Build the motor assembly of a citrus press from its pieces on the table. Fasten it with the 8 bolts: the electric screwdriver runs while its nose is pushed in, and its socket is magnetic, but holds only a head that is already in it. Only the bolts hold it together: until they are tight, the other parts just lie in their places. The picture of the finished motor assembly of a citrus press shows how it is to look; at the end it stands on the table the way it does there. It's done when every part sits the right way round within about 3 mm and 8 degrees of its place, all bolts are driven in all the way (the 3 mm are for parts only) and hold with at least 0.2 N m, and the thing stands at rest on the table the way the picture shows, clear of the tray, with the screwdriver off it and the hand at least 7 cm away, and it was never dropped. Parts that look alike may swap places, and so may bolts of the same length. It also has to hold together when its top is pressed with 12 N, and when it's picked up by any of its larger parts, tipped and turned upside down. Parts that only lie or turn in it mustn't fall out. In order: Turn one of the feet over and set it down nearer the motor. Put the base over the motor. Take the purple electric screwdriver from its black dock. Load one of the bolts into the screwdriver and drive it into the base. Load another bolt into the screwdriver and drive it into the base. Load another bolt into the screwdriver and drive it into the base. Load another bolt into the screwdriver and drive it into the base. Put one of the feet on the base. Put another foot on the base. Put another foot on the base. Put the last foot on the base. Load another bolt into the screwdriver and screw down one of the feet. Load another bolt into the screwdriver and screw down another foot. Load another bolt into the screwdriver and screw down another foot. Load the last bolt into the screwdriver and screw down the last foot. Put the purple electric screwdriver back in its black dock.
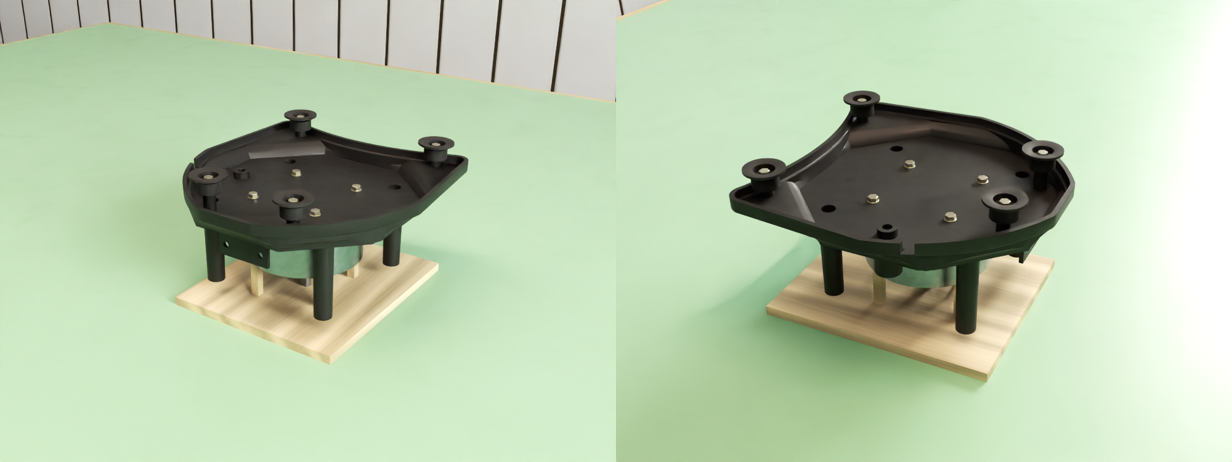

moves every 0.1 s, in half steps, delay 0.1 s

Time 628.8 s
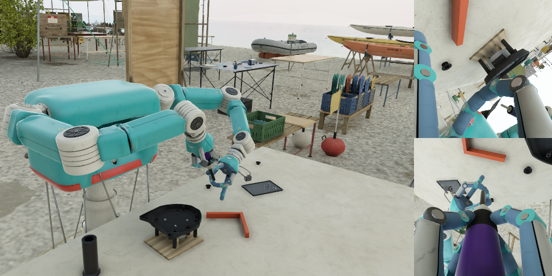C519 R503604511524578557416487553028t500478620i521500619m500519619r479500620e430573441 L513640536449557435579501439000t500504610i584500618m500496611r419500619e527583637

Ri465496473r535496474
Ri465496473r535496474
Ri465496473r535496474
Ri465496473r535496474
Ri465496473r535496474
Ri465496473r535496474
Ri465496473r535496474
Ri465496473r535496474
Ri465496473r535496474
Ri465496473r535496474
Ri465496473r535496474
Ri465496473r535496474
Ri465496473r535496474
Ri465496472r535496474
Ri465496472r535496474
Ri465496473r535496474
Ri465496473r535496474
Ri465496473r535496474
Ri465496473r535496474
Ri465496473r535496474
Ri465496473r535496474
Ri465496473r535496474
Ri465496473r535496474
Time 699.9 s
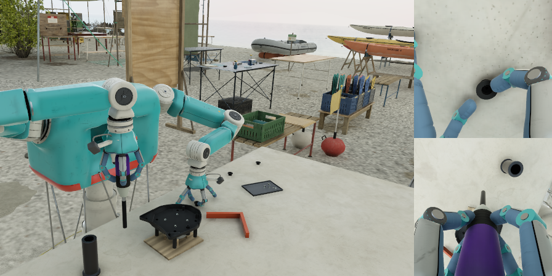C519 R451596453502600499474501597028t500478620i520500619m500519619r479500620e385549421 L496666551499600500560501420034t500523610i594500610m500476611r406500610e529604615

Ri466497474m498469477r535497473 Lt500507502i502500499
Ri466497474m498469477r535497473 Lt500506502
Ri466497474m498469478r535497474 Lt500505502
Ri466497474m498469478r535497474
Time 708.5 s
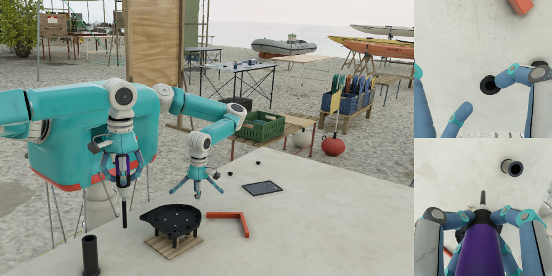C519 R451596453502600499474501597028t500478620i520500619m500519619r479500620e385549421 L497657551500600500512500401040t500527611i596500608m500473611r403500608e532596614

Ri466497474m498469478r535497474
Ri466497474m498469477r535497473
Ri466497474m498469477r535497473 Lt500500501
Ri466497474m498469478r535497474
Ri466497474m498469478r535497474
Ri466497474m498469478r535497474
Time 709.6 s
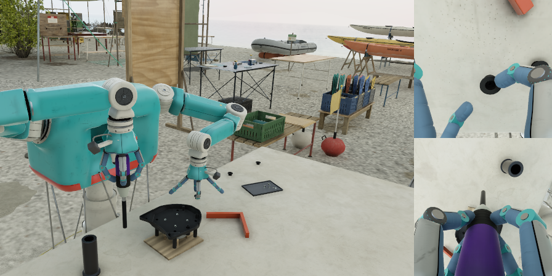C519 R451596453502600499474501597028t500478620i520500619m500519619r479500620e385549421 L497657551500600500512500401040t500527611i596500608m500473611r403500608e532596614

Ri466497474m498469478r535497474
Ri466497474m498469478r535497474
Ri466497474m498469478r535497474
Ri466497474m498469478r535497474
Ri466497474m498469478r535497474
Ri466497474m498469477r535497473
Ri466497474m498469477r535497473
Ri466497474m498469478r535497474
Ri466497474m498469478r535497474
Ri466497474m498469478r535497474
Ri466497474m498469478r535497474
Ri466497474m498469478r535497474
Ri466497474m498469477r535497474
Ri466497474m498469477r535497474
Ri466497474m498469478r535497474
Ri466497474m498469478r535497474
Ri466497474m498469478r535497474
Ri466497474m498469477r535497473
Ri466497474m498469477r535497473
Ri466497474m498469478r535497474
Ri466497474m498469478r535497474
Ri466497474m498469478r535497474
Ri466497474m498469478r535497474
Ri466497474m498469477r535497474
Ri466497474m498469477r535497473
Ri466497474m498469478r535497474
Ri466497474m498469478r535497474
Ri466497474m498469478r535497474
Ri466497474m498469478r535497474
Ri466497474m498469477r535497473
Ri466497474m498469477r535497473
Ri466497474m498469478r535497474
Ri466497474m498469478r535497474
Ri466497474m498469478r535497474
Ri466497474m498469477r535497474
Ri466497474m498469477r535497474
Ri466497474m498469478r535497474
Ri466497474m498469478r535497474
Ri466497474m498469478r535497474
Ri466497474m498469477r535497473
Ri466497474m498469477r535497473
Ri466497474m498469478r535497474
Ri466497474m498469478r535497474
Ri466497474m498469478r535497474
Ri466497474m498469477r535497474
Ri466497474m498469477r535497474
Ri466497474m498469478r535497474
Ri466497474m498469478r535497474
Ri466497474m498469478r535497474
Ri466497474m498469477r535497473
Ri466497474m498469477r535497473 Lt500500501
Ri466497474m498469478r535497474
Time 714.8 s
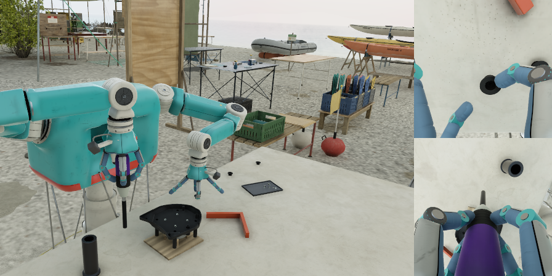C519 R451596453502600499474501597028t500478620i520500619m500519619r479500620e385549421 L497657551500600500512500401040t500527611i596500608m500473611r403500608e532596614

Ri466497474m498469478r535497474
Ri466497474m498469478r535497474
Ri466497474m498469478r535497474
Ri466497474m498469477r535497474
Ri466497474m498469477r535497474 Lt500500499
Ri466497474m498469478r535497474
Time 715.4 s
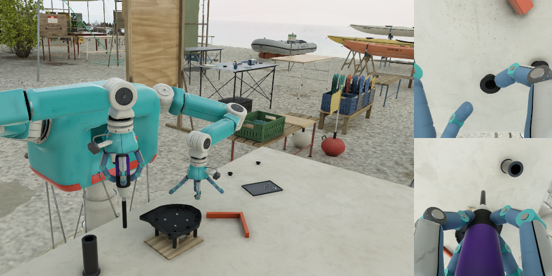C519 R451596453502600499474501597028t500478620i520500619m500519619r479500620e385549421 L497657551500600500512500401040t500527612i596500608m500473611r403500608e532596614

Ri466497474m498469478r535497474
Ri466497474m498469478r535497474
Ri466497474m498469477r535497473
Ri466497474m498469477r535497473
Ri466497474m498469478r535497474
Ri466497474m498469478r535497474
Ri466497474m498469478r535497474
Ri466497474m498469478r535497474
Ri466497474m498469477r535497474
Ri466497474m498469477r535497474
Ri466497474m498469478r535497474
Ri466497474m498469478r535497474
Ri466497474m498469478r535497474
Ri466497474m498469477r535497473
Ri466497474m498469477r535497473
Ri466497474m498469478r535497474 Lt500499500
Ri466497474m498469478r535497474
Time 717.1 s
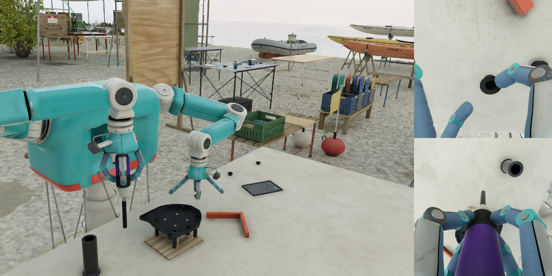C519 R451596453502600499474501597028t500478620i520500619m500519619r479500620e385549421 L497657551500600500512500401040t500527611i596500608m500473611r403500608e532596614

Ri466497474m498469478r535497474
Ri466497474m498469477r535497474
Ri466497474m498469477r535497474
Ri466497474m498469478r535497474 Lt500501500
Ri466497474m498469478r535497474
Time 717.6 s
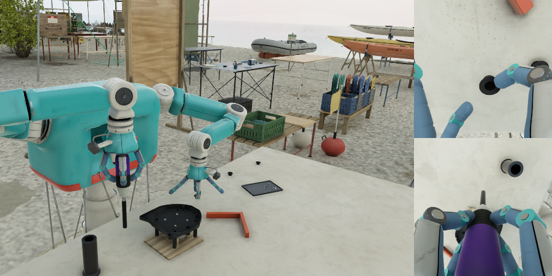C519 R451596453502600499474501597028t500478620i520500619m500519619r479500620e385549421 L497657551500600500512500401040t500526611i596500608m500473611r403500608e532596614

Ri466497474m498469478r535497474 Lt500501501
Ri466497474m498469477r535497474
Ri466497474m498469477r535497474
Ri466497474m498469478r535497474
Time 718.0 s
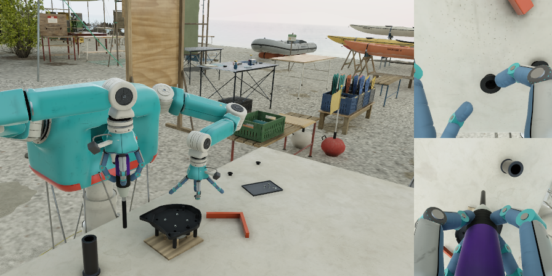C519 R451596453502600499474501597028t500478620i520500619m500519619r479500620e385549421 L497657551500600500512500401040t500527612i596500608m500473611r403500608e532596614

Ri466497474m498469478r535497474
Ri466497474m498469478r535497474
Ri466497474m498469477r535497474 Lt500500499
Ri466497474m498469477r535497474
Ri466497474m498469478r535497474
Ri466497474m498469478r535497474 Lt500499500
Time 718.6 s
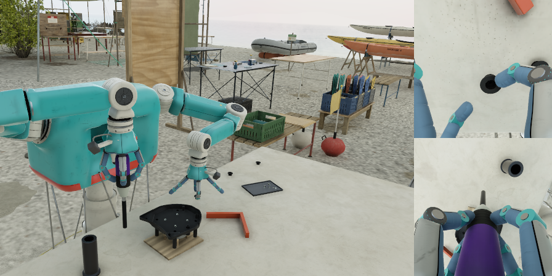C519 R451596453502600499474501597028t500478620i520500619m500519619r479500620e385549421 L497657551500600500512500401040t500527611i596500608m500473611r403500608e532596614

Ri466497474m498469478r535497474
Ri466497474m498469477r535497474
Ri466497474m498469477r535497474
Ri466497474m498469478r535497474
Ri466497474m498469478r535497474
Ri466497474m498469478r535497474
Ri466497474m498469477r535497474 Lt500501500
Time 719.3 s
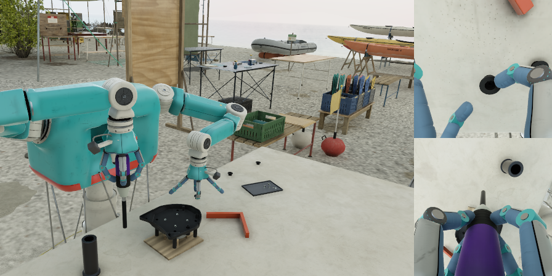C519 R451596453502600499474501597028t500478620i520500619m500519619r479500620e385549421 L497657551500600500512500401040t500526611i596500608m500473611r403500608e532596614

Ri466497474m498469477r535497474
Ri466497474m498469478r535497474
Ri466497474m498469478r535497474
Ri466497474m498469478r535497474
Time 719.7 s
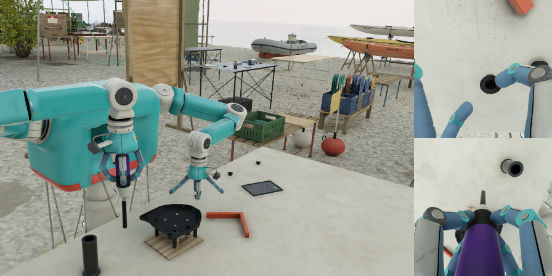C519 R451596453502600499474501597028t500478620i520500619m500519619r479500620e385549421 L497657551500600500512500401041t500527612i596500608m500473611r403500608e532596614

Ri466497474m498469477r535497474
Ri466497474m498469477r535497474
Ri466497474m498469478r535497474
Ri466497474m498469478r535497474
Ri466497474m498469478r535497474 Lt500499499
Ri466497474m498469477r535497474
Ri466497474m498469477r535497474
Ri466497474m498469478r535497474
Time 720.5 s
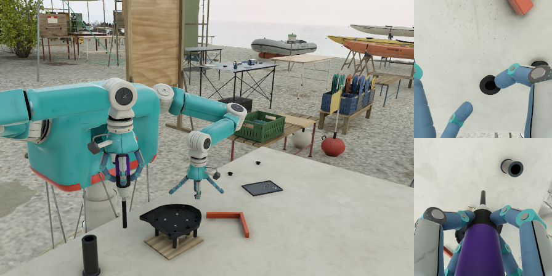C519 R451596453502600499474501597028t500478620i520500619m500519619r479500620e385549421 L497657551500600500512500401040t500526611i596500608m500473611r403500608e532596614

Ri466497474m498469478r535497474
Ri466497474m498469478r535497474
Ri466497474m498469477r535497474
Ri466497474m498469477r535497474 Lt500500501
Ri466497474m498469478r535497474
Ri466497474m498469478r535497474
Ri466497474m498469477r535497474
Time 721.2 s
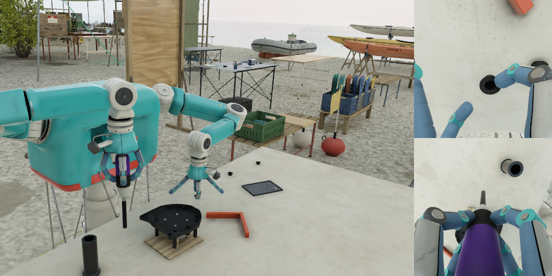C519 R451596453502600499474501597028t500478620i520500619m500519619r479500620e385549421 L497657551500600500512500401040t500527612i596500608m500473611r403500608e532596614

Ri466497474m498469477r535497474
Ri466497474m498469478r535497474
Ri466497474m498469478r535497474
Ri466497474m498469477r535497474
Ri466497474m498469477r535497474
Ri466497474m498469478r535497474
Ri466497474m498469478r535497474
Ri466497474m498469477r535497474
Ri466497474m498469477r535497474 Lt500501500
Ri466497474m498469478r535497474
Ri466497474m498469478r535497474
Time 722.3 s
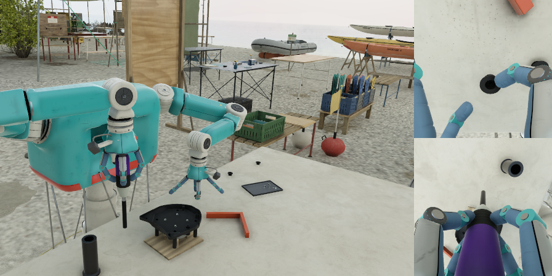C519 R451596453502600499474501597028t500478620i520500619m500519619r479500620e385549421 L497657551500600500512500401041t500527612i596500608m500473611r403500608e532596614

Ri466497474m498469477r535497474
Ri466497474m498469477r535497474 Lt500500499
Ri466497474m498469478r535497474
Ri466497474m498469478r535497474 Lt500499499
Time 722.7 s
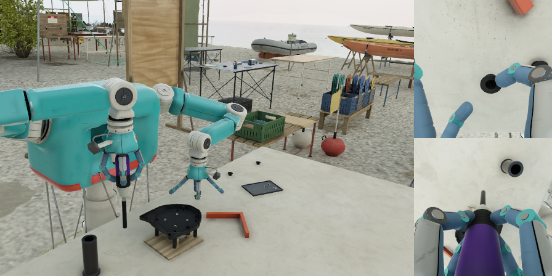C519 R451596453502600499474501597028t500478620i520500619m500519619r479500620e385549421 L497657551500600500512500401041t500527611i596500608m500473611r403500608e532596614

Ri466497474m498469477r535497474 Lt500499500
Ri466497474m498469477r535497474
Ri466497474m498469478r535497474
Ri466497474m498469478r535497474
Ri466497474m498469477r535497474
Ri466497474m498469477r535497474
Ri466497474m498469478r535497474
Ri466497474m498469478r535497474
Ri466497474m498469477r535497474
Ri466497474m498469477r535497474
Ri466497474m498469477r535497474
Ri466497474m498469478r535497474
Ri466497474m498469478r535497474
Ri466497474m498469477r535497474
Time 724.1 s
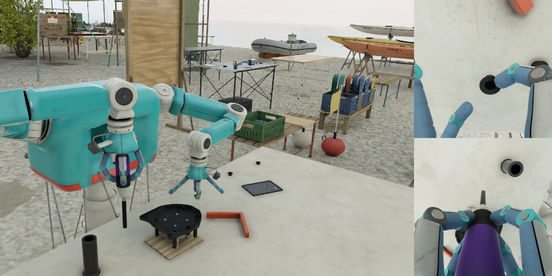C519 R451596453502600499474501597028t500478620i520500619m500519619r479500620e385549421 L497657551500600500512500401040t500527611i596500608m500473611r403500608e532596614

Ri466497474m498469477r535497474
Ri466497474m498469478r535497474
Ri466497474m498469478r535497474
Ri466497474m498469477r535497474
Ri466497474m498469477r535497474
Ri466497474m498469477r535497474
Ri466497474m498469478r535497474
Ri466497474m498469478r535497474
Ri466497474m498469477r535497474 Lt500501501
Ri466497474m498469477r535497474
Ri466497474m498469478r535497474
Ri466497474m498469478r535497474
Ri466497474m498469477r535497474
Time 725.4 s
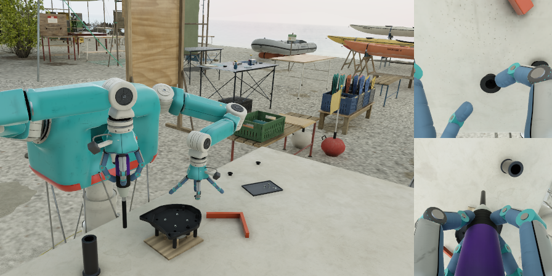C519 R451596453502600499474501597028t500478620i520500619m500519619r479500620e385549421 L497657551500600500512500401041t500527612i596500608m500473611r403500608e532596614

Ri466497474m498469477r535497474
Ri466497474m498469477r535497474 Lt500499499
Ri466497474m498469478r535497474
Ri466497474m498469478r535497474
Ri466497474m498469477r535497474
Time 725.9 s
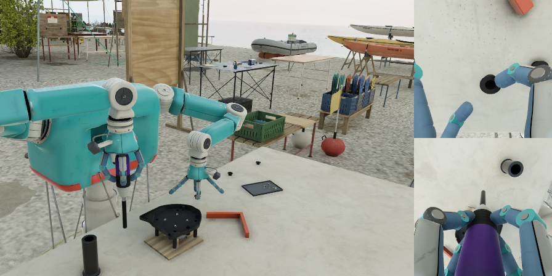C519 R451596453502600499474501597028t500478620i520500619m500519619r479500620e385549421 L497657551500600500512500401040t500527611i596500608m500473611r403500608e532596614

Ri466497474m498469477r535497474
Ri466497474m498469478r535497474
Ri466497474m498469478r535497474
Ri466497474m498469477r535497474
Ri466497474m498469477r535497474
Ri466497474m498469477r535497474
Ri466497474m498469478r535497474
Ri466497474m498469478r535497474
Ri466497474m498469477r535497474 L500498494500498500500
Ri466497474m498469477r535497474 L501500483500494500500
Ri466497474m498469477r535497474 L502504466500490500500
Ri466497474m498469478r535497474 L503506455500486500500
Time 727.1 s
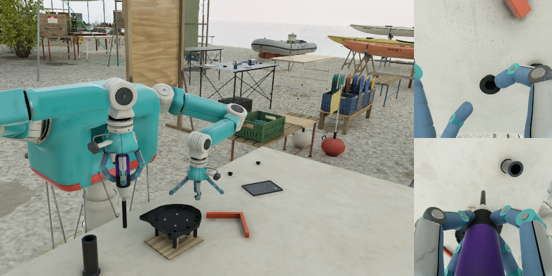C519 R451596453502600499474501597028t500478620i520500619m500519619r479500620e385549421 L497658547499600500516501401040t500527611i596500608m500473611r403500608e532598610

Ri466497474m498469478r535497474 L503506451500486500500
Ri466497474m498469477r535497474 L503504451500486500500
Ri466497474m498469477r535497474 L503504455500486500500
Ri466497474m498469478r535497474 L503506461499488498500t500500501
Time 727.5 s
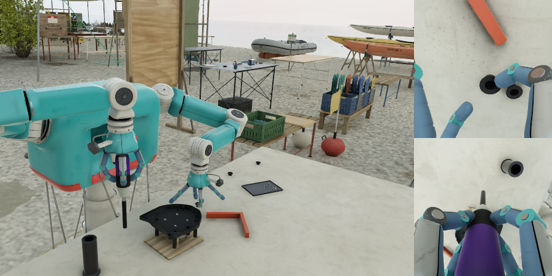C519 R451596453502600499474501597028t500478620i520500619m500519619r479500620e385549421 L498660538499600501525501403040t500527611i596500608m500473611r403500608e531601600

Ri466497474m498469478r535497474 L503512470499490498500
Ri466497474m498469477r535497474 L504516478498492501500
Ri466497474m498469477r535497474 L505520490
Ri466497474m498469477r535497474 L506518498
